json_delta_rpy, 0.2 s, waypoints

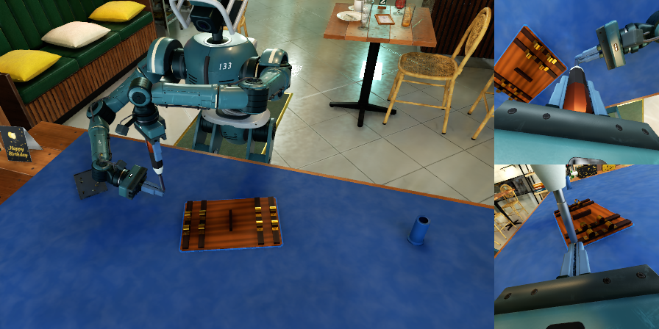R 484 -49 829, -9 96 -28, 100 9 0, 2. L 481 -36 990, 1 -1 -100, -55 -84 0, 30. Base. Camera 1201 518 1663, -72 -26 -64, -32 95 -3

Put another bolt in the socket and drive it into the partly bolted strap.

{"right": {"position": {"x": 0.0, "y": 0.0, "z": 3.0}, "rotation": {"roll": 0.0, "pitch": -0.1, "yaw": 0.0}, "grip": 0.00}, "left": {"position": {"x": -0.3, "y": 0.0, "z": 1.2}, "grip": 0.00}}
